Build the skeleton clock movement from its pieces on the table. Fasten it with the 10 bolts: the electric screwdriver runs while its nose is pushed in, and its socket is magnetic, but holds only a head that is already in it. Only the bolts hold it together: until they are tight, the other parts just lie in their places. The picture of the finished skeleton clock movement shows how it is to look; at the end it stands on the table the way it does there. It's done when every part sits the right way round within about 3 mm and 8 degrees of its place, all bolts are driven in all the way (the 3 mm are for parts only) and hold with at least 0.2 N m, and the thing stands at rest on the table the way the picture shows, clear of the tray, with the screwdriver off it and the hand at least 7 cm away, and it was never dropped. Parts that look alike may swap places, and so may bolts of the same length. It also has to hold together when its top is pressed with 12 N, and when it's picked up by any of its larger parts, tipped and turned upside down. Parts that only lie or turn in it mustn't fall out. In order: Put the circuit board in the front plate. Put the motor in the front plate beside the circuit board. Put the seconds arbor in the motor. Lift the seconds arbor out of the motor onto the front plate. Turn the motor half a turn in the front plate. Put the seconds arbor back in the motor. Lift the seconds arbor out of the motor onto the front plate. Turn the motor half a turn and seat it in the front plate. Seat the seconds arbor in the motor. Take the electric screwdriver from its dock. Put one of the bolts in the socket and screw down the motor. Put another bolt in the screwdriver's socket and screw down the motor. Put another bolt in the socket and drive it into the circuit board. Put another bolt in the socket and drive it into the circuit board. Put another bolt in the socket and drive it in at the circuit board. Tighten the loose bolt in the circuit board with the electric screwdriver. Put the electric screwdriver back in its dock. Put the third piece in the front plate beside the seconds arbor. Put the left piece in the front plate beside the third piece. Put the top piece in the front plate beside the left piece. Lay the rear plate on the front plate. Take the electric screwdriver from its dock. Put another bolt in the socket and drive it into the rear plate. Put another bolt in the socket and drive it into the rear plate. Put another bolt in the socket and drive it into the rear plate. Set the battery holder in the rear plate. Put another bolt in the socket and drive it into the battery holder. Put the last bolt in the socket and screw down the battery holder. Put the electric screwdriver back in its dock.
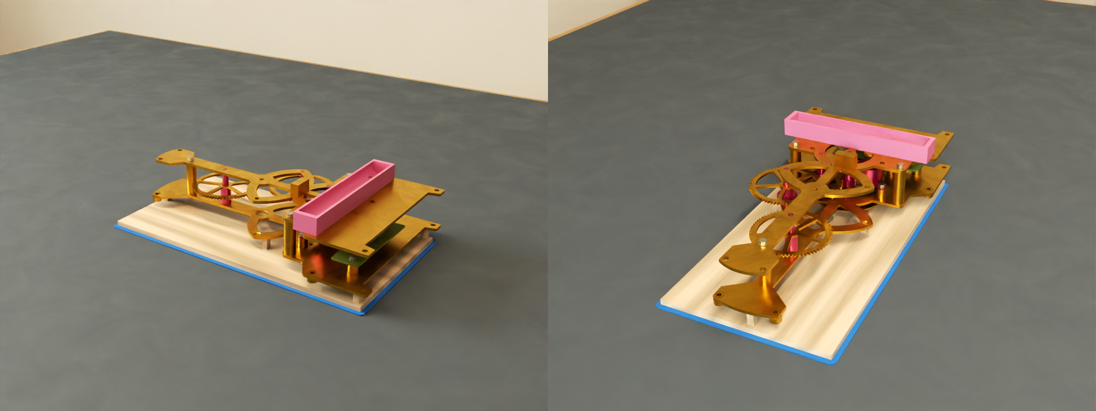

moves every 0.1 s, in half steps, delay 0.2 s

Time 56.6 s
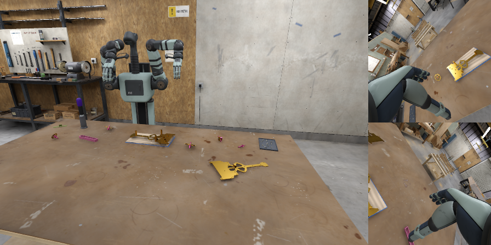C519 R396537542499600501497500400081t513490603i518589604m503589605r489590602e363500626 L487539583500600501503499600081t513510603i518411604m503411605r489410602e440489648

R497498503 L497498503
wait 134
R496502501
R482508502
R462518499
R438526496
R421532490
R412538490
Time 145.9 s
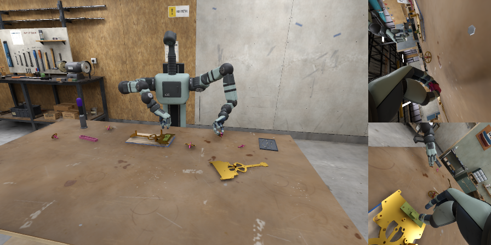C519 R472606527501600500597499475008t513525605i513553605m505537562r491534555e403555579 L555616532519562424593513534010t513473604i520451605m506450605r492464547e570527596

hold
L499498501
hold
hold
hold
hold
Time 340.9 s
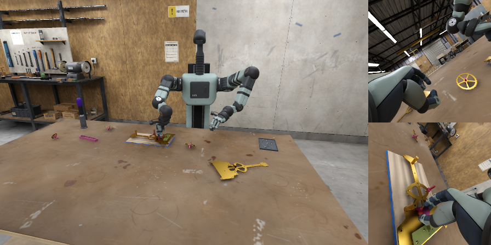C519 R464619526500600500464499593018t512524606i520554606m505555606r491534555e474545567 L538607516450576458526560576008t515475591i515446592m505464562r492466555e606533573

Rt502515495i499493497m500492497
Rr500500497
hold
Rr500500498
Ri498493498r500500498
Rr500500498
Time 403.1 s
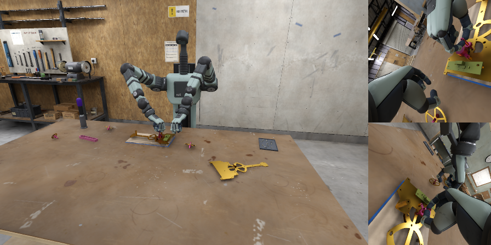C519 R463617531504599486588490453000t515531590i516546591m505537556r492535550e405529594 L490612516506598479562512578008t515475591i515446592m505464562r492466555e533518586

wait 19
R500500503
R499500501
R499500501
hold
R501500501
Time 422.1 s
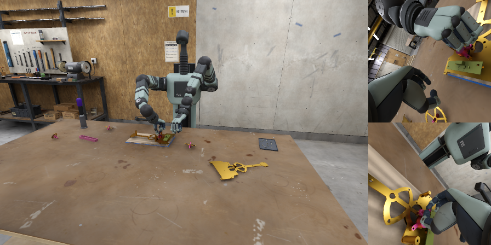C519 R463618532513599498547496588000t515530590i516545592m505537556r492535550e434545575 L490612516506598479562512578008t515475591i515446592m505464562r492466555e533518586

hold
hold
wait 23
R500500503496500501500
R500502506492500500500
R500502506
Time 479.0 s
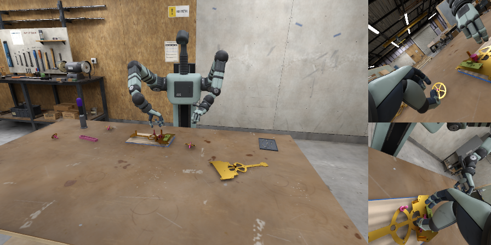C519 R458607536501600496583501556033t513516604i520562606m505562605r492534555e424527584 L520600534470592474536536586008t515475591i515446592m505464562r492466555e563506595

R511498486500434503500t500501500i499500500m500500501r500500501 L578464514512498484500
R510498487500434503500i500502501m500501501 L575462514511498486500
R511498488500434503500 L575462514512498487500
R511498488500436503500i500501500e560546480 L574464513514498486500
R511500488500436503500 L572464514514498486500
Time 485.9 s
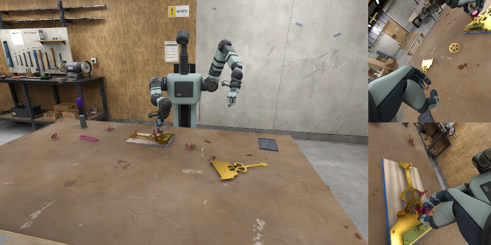C519 R464608527500600500465500594017t513524604i520552605m505553606r492536547e454551573 L569579542500600500537500593008t515475591i515446592m505464562r492466555e571492623

hold
hold
hold
Rm499492497
hold
hold
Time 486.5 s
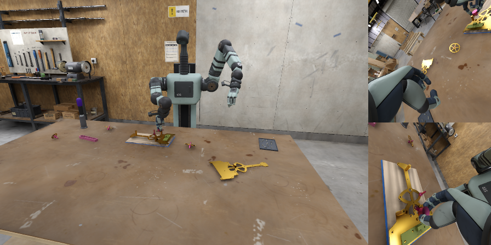C519 R464608527500600500465500594017t513524604i520552605m505553606r492536547e454551573 L569579542500600500537500593008t515475591i515446592m505464562r492466555e571492622

hold
hold
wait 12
Rt500514496
hold
hold
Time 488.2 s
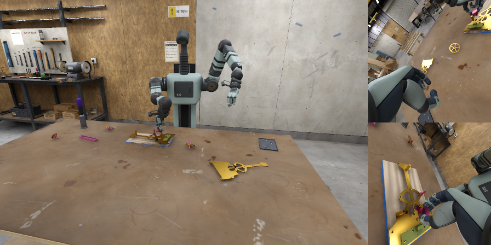C519 R464608527500600500465500594016t512524604i520552605m504553606r492536547e454551573 L569579542500600500537500593008t515475591i515446592m505464562r492466555e571492623

Ri499494499
hold
Ri499494498
hold
hold
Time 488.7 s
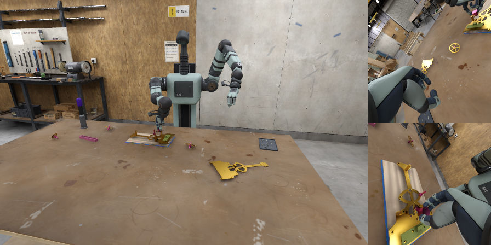C519 R464608527500600500465500594016t512524604i520552605m504553606r492536547e454551573 L569579542500600500537500593008t515475591i515446592m505464562r492466555e571492623

Rm501492496
hold
hold
Rt501514496
Rm499492497
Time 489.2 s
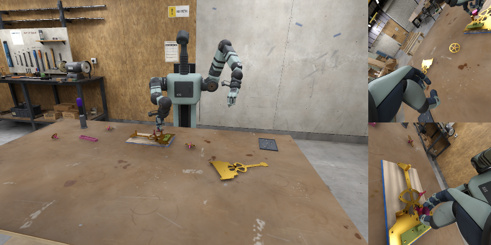C519 R464608527500600500465500594017t512524604i520552605m506553605r492536547e454551573 L569579542500600500537500593008t515475591i515446592m505464562r492466555e571492623

hold
hold
R497498503499506499500t502514496 L492500500500502500500
R499496501499518499500 L480506495499506501500
R499494501500532500500 L464512488499510501500
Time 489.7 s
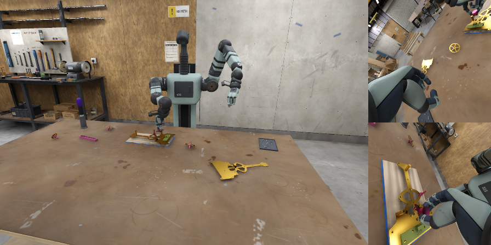C519 R464608527500600499467501594017t512524604i520552605m505553605r492536547e454551573 L569580542500600500538500593008t515475591i515446592m505464562r492466555e571492622

R499494504500548500500 L447518483499514504500
R499494504497560500500 L435524479497516506500
R499492504497566500500 L429528476497518506500
R499492504499568499500 L427526475497518506500
R499492504499568499500 L427526475497520506500
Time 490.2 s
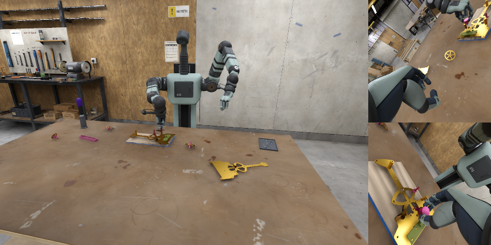C519 R464607527499600498512502599017t513524604i520552605m505553605r492536547e448548574 L554585537496600499550503587008t515475591i515446592m505464562r492466555e569495613

R499492504499568499500 L429526476497520506500
R499492504499570499500 L433526474496520507500
R499492504499568499500 L434526476496518507500
R499490504497568500500 L433528474497518506500
R499490504497568500500 L430528475497518506500
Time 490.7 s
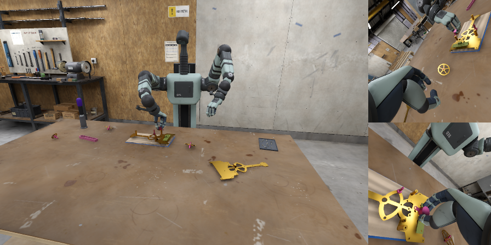C519 R464605527498600498574503567017t513524604i520552605m505553605r492536547e435537577 L533594529490599498566508575008t515475591i515446592m505464562r492466555e566502600

R499490504499568499500 L429526476499520507500
R500490503499568499500 L429524476497520509500
R501492501499568499500 L427528475496520507500
R501492501497568500500e451484528 L429530476497518506500
R500492503497568500500 L430532477497518506500
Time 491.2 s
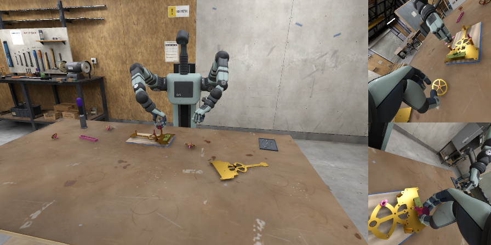C519 R464603527497600498599503515017t513524604i520552605m505553605r492536547e421527585 L516601522484599499577513563008t515475591i515446592m505464562r492466555e560512588

R497492503497568500500 L432532479496520507500
R499492501499568499500 L432530479496520507500
R501492501499570499500 L430528480497518506500
R503492500497568500500 L430528480497518506500
R500490500497568500500 L432530479496518507500
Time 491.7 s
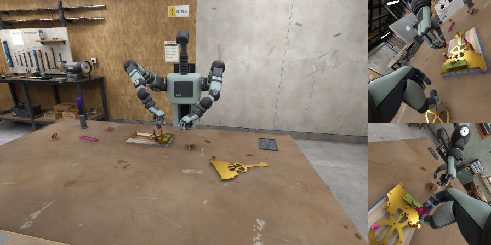C519 R464602527496600499588503452016t513524604i520552605m505553605r492536547e411522594 L496609516479598500586518548008t515475591i515446592m505464562r492466555e552527577

R503490500497568500500 L432532476497518509500
R503492500497562500500m500493497 L437528479497518506500
R503496503499552499500 L449524481497514506500
R501504504500536500500 L462514485499510504500
R501516504500518500500 L474510489497508503500
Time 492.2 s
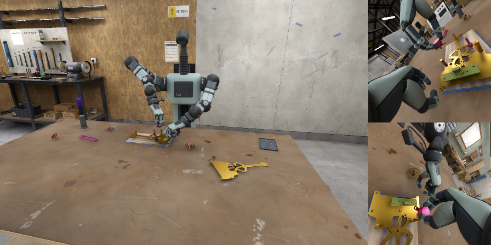C519 R464601526496600500543502410017t513524604i520552605m505553605r492536547e414517596 L477618509473596503592524532008t515475591i515446592m505464562r492466555e544549571

R501520504500506500500 L484506493
R500512503t501515495 L494504500499502501500
hold
hold
Rt501514496 L503496503
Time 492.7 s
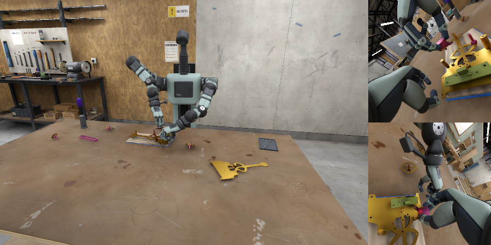C519 R463604527496600500538502408016t513524604i520552605m505553606r492536547e416518594 L474619508472596503592526528008t515475591i515446592m505464562r492466555e541557570

hold
hold
hold
R501498501
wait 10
R501500501
R504508501497500500500
R507520498
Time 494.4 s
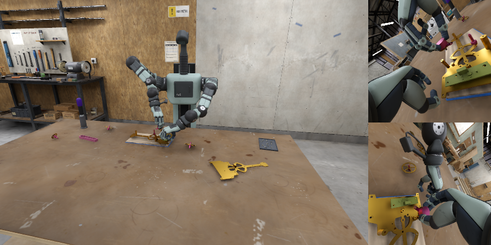C519 R463604527496600500538502408016t513524604i520552605m505553606r492536547e416518594 L474619508472596503592526529008t515475591i515446592m505464562r492466555e541557570

R506532500
R503540500
R501540504e500530480
R501532504
R500524503
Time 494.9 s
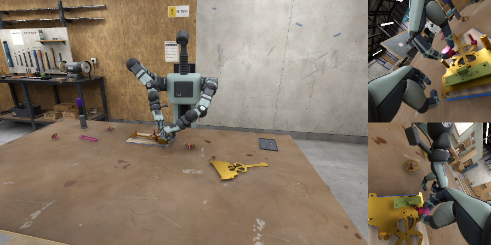C519 R464612526496600499538501408016t513524604i520552605m505553606r492536547e416523590 L474619508472596503592526529008t515475591i515446592m505464562r492466555e541557570

R501516501
R501508501 L501498504
hold
hold
hold
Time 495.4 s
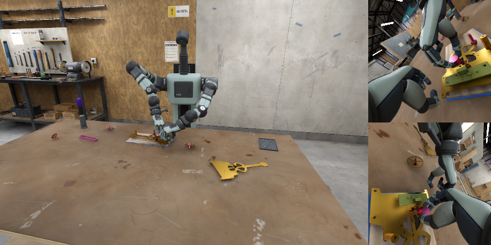C519 R464617526496600499539501408016t513524604i520552605m505553606r492536547e416525589 L474619508472596503592526529008t515475591i515446592m505464562r492466555e541557570

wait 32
R499498501499502499500
R499500501
R499502504500502497500
R499504504500502494500
R501504504
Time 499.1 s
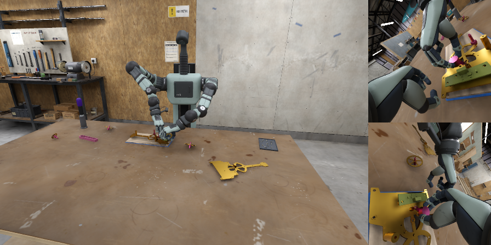C519 R464618526498600499537500407016t513524604i520552605m505553606r492536547e416526589 L474619508472596503592526529008t515475591i515446592m505464562r492466555e541557570

R501504504499502499500
R501502501
R501500501
hold
hold
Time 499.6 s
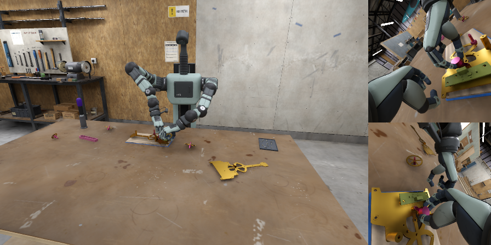C519 R464619526499600498536499407016t513524604i520552605m505553606r492536547e415527589 L474619508472596503592526529008t515475591i515446592m505464562r492466555e541557570

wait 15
Rt502515495
hold
hold
hold
Rt501514496
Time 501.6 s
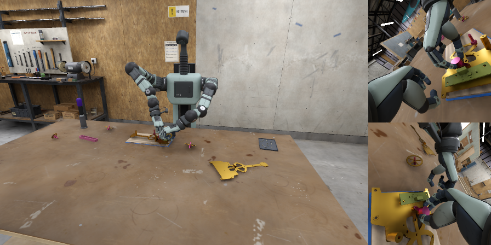C519 R464619526499600498536499407016t513524604i520553605m505553606r492536547e415527589 L474619508472596503592526529008t515475591i515446592m505464562r492466555e541557570

hold
hold
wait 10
Rt500512497i499495499m500494498
Rt500504499i499498499m500498499
Rt500499500i500501500m500501500
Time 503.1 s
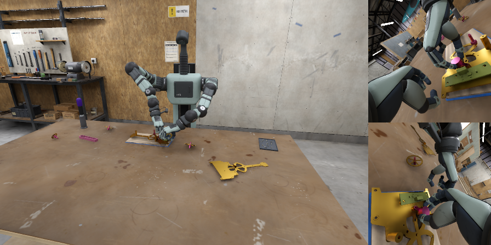C519 R464619526499600498536499407017t513524604i520553605m506553606r492536547e415527589 L474619508472596503592526529008t515475591i515446592m505464562r492466555e541557570

hold
Ri500501500m500501500
Rt500499500i500501500
Rt500498500i500503500m500503500
Rt500496500i500504500m500504500
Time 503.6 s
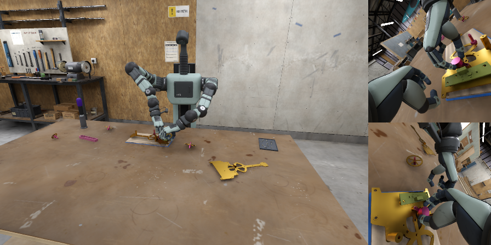C519 R464619526499600498536499407021t513522604i520555605m506556606r492536547e415527589 L474619508472596503592526529008t515475591i515446592m505464562r492466555e541557570

Ri500504500m500504500r500499501
Rt500499500r500499504
Rr500499504
Rr500499505
Rm500500499r500499504
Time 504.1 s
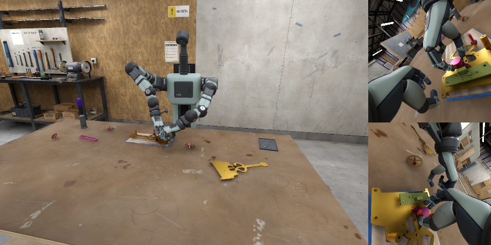C519 R464619526499600498536499407028t513519604i520559605m506560606r492535550e415527589 L474619508472596503592526529008t515475591i515446592m505464562r492466555e541557570

Rr500499504
hold
hold
R501492501
R501480501
R501464501
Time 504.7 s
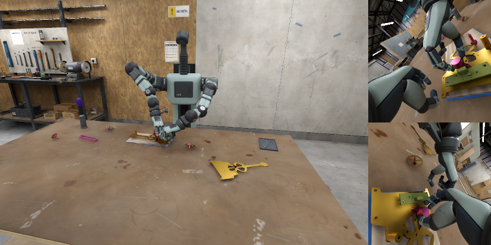C519 R464618526499600498536499407028t513519604i520559605m506560605r492534555e415526589 L474619508472596503592526529008t515475591i515446592m505464562r492466555e541557570

R501452504
R501450504
R500460503
R500476500
hold
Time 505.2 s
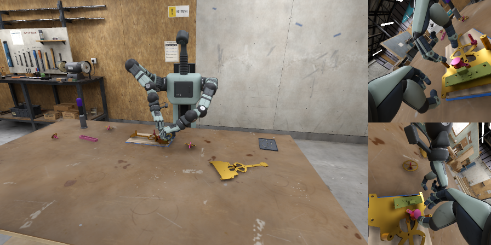C519 R464608527499600498536499407028t513519604i520559605m506560605r492534555e414520593 L474619508472596503592526528008t515475591i515446592m505464562r492466555e541557570

hold
hold
R501498504
hold
hold
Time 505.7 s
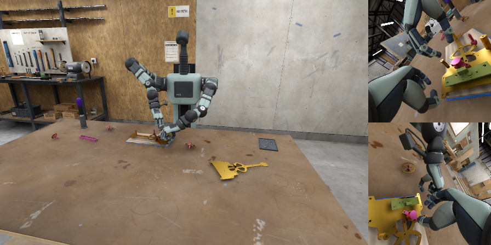C519 R464607527499600498536499407028t513519604i520559605m506560605r492534555e414520594 L474619508472596503592526529008t515475591i515446592m505464562r492466555e541557570

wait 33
Rt499497501i499505501m499496499
Rt499488502i497514502m499486489
Rt499478500i495523500m499480475
Rt500475498i494523497m500482464
Rt501482497
Rt501490498
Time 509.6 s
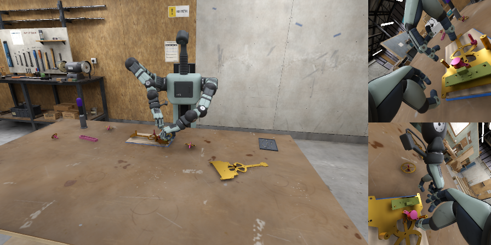C519 R464607527499600498536499407049t512499605i515582606m504539579r492534555e414520594 L474619508472596503592526529008t515475591i515446592m505464562r492466555e541557570

Rm501499495
Rm500500496
Rm500501497
hold
hold
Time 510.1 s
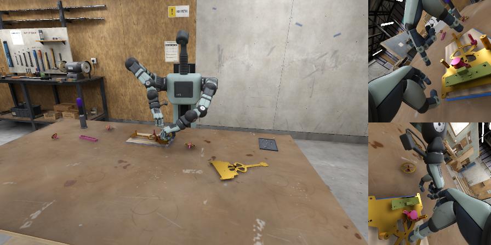C519 R464607527499600498536499407061t513489603i513588604m505536563r492534555e414520594 L474619508472596503592526529008t515475591i515446592m505464562r492466555e541557570

hold
R497498506500494500500t500503501i499492500 L504496507500494497500
R492500514501480499500t500507501i499488496 L512492511497486494500
R484500529501466499500t500509499i500487491 L519486518494474489500
R474500539501452499500t500510494i500490488 L529482525491460483500
R468500547503440497500t499510489i500491491 L537480528488452478500
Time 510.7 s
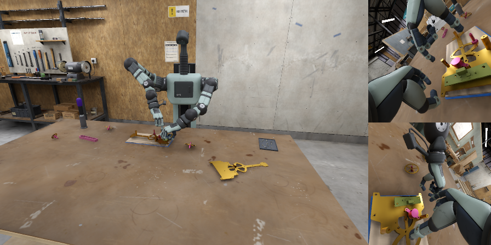C519 R462607530500600499553499415045t513498604i513573598m505537562r492534555e409521596 L477618510478598497589521541008t515475591i515446592m505464562r492466555e541545572

R464502549503434497500t500510488i501491496e445524528 L543480530487448476500
R468506542500442497500t500510492i501491499 L542482526488452478500
R477518530501456499500t501511496i501490500 L534486522491462483500e479454533
R486526520503472500500t501511499i501495500 L529490516493470487500e495474520
R497530509t501510499i501495500 L524492512496478490500
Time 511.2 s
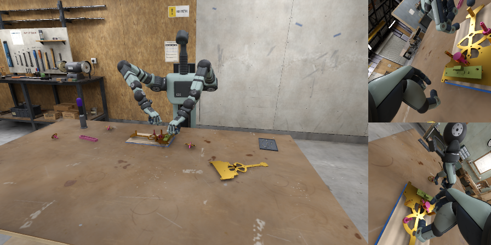C519 R453610541502600501587498451021t513514591i514559592m505537562r492534555e398525603 L487613516501598481567513573008t515475591i515446592m505464562r492466555e533521584

R503524506t501508500i501496500 L514494508498488493500e494492506
R501510504t501505500i500496500 L506496506499496496500
Rt499496499i500497499
Rt500499499i501495498m500500498r500500498
Rt500503498i501493497m500500497
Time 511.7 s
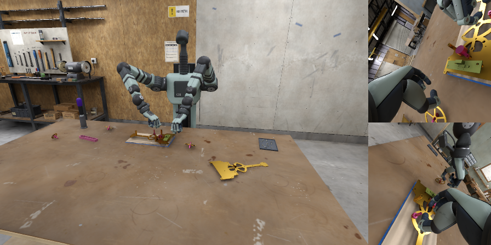C519 R453614542502600502588499452011t514521590i515554591m505537562r492534555e397528601 L490612516506598480562512578008t515475591i515446592m505464562r492466555e532518586

Rt500506498i501493497r500500497
Rt500506498m500500497
Rt500500501i499506503m500500502r500500502
Rr500500503
hold
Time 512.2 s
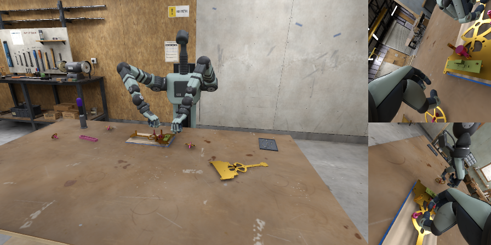C519 R453614542502600502588499452004t514527589i515550590m505536560r492533554e397528601 L490612516506598480562512577008t515475591i515446592m505464562r492466555e532518586

Rm500500502
Rm500500501
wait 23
R501500501
R501504501
R499510501497500500500
R497518503
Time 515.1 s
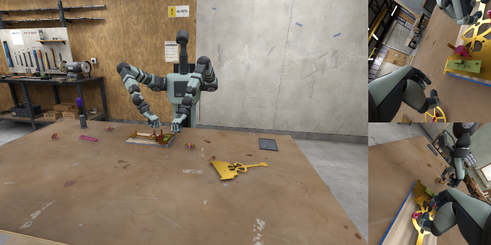C519 R453614542502600502588499452008t514525590i515554592m505536562r492534555e397528601 L490612516506598480562512577008t515475591i515446592m505464562r492466555e532518586

R497522503
R500520503
R501516501499500501500
R501508501
hold
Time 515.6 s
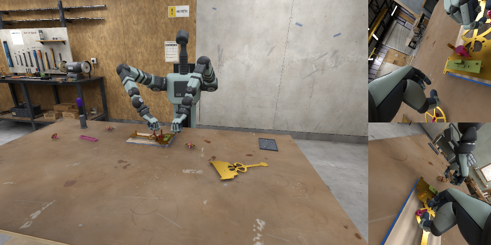C519 R453619542502600500588498452008t514525590i515554592m505536562r492534555e397530600 L490612516506598480562512577008t515475591i515446592m505464562r492466555e532518586

hold
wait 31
R501498504
R500500506
R500500506
hold
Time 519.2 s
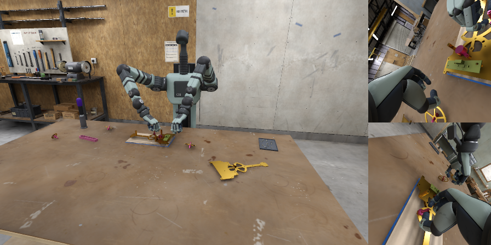C519 R452620542502600500588498452008t514525590i515554592m505536562r492534555e397531600 L490612516506598480562512577008t515475591i515446592m505464562r492466555e532518586

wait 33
Rt500502501i500497500
Rt500504501i500495500
Rt500504500i500495499
Ri501494500
Rt500502500i501495500
Rt500502500i500495500
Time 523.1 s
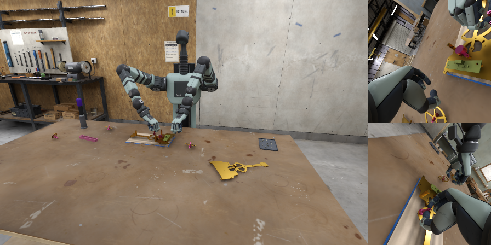C519 R452620542502600500588498452002t514529591i515549592m505536562r492534555e397531600 L490612516506598480562512577008t515475591i515446592m505464562r492466555e532518586

Rt500501500i500499500
Rt500501498i500498498m500500499
Rt501502498i501497497m500500497r500500498
Rt501503499i501496498
Rm500500497r500500497
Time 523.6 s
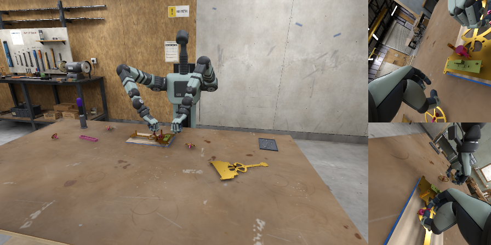C519 R452620542502600500588498452000t514530590i516546592m505536562r492534555e397531600 L490612516506598480562512577008t515475591i515446592m505464562r492466555e532518586

Rt500503499m500500497
Rr500500498
Rm500500498r500501498
hold
hold
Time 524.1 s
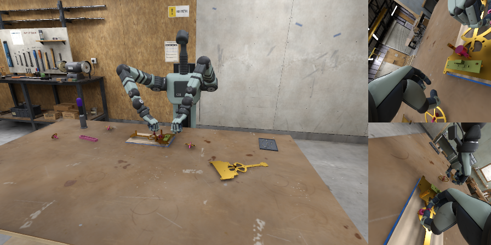C519 R452620542502600500588498452000t515530590i516545592m505537557r492534552e397531600 L490612516506598480562512577008t515475591i515446592m505464562r492466555e532518586

Rr500501499
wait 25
R503498503
R503496503500500503500i500497499
R503492503
R503488503500500503500
R503486503
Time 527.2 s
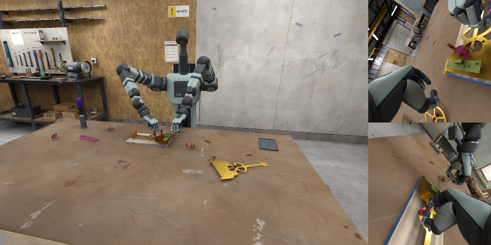C519 R453620542501600500588499452000t514530590i516545592m505537556r492535550e397530600 L490612516506598480562512577008t515475591i515446592m505464562r492466555e532518586

R503486503
R500486503
R500486503
R501486501
R503488500
